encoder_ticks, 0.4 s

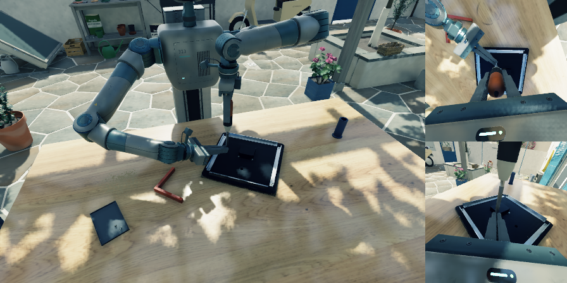R joints 64 38 -82 100 -48 45 -75, 523 34 80, -23 90 -37, 97 25 0, 1. L joints 112 23 -96 109 -70 86 -30, 519 45 248, 0 0 -100, -91 42 0, 36. Torso joints 619. Base. Camera 1224 -180 743, -74 17 -64, 25 97 -3
2772,2480,1113,3184,1506,2557,1198,1,3320,2311,952,3291,1247,3024,1704,36,619,0,0,2048

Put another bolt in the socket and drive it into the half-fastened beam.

2771,2480,1114,3184,1508,2557,1196,0,3376,2299,880,3283,1286,2971,2240,0,619,0,0,2048
